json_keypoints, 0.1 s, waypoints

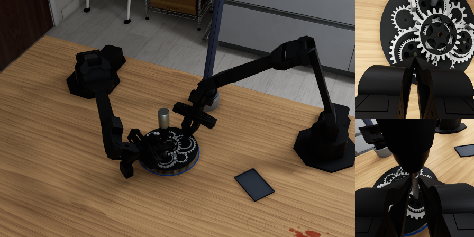R 346 -3 91, -78 43 -45, 53 84 -11, 11. L 241 24 43, 37 -17 -91, -5 -99 16, 0. Camera 1323 502 1231, -66 -31 -68, -41 91 -1
{"right": {"points": [439.1, -55.2, 145.8, 337.4, -16.2, 93.1, 353.8, 9.7, 89.7]}, "left": {"points": [197.0, 43.7, 152.7, 240.9, 14.0, 44.6, 241.9, 33.7, 41.5]}}

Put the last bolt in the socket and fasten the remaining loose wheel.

{"right": {"points": [438.7, -56.6, 145.2, 340.0, -12.5, 92.0, 351.7, 5.4, 89.6]}, "left": {"points": [195.9, 43.1, 153.2, 240.4, 14.7, 44.9, 241.2, 34.6, 41.9]}}
